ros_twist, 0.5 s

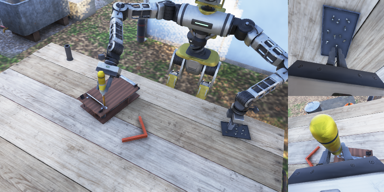R 657 -304 211, 76 6 -65, 9 -100 0, 34. L 416 333 33, 0 1 -100, 97 24 0, 7. Base. Camera 1273 182 921, -66 -28 -70, -44 90 6

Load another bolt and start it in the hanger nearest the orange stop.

right_twist: {linear: {x: 0.001, y: -0.001, z: -0.016}, angular: {x: 0.00, y: 0.00, z: 0.00}}
right_gripper: {position: 0.024}
left_twist: {linear: {x: -0.002, y: -0.003, z: -0.023}, angular: {x: -0.02, y: 0.01, z: -0.02}}
left_gripper: {position: 0.009}
cmd_vel: {linear: {x: 0.000, y: 0.000}, angular: {z: 0.000}}
